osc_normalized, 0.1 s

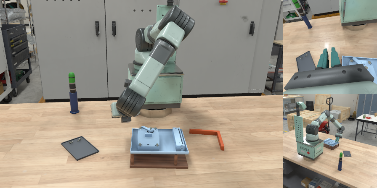R 337 -186 145, -82 -11 -56, -13 99 0, 13. Camera 1257 -218 573, -93 11 -35, 11 99 1

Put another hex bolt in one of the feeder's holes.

[-0.023, -0.081, -0.007, -0.002, -0.061, -0.093, 0.64]
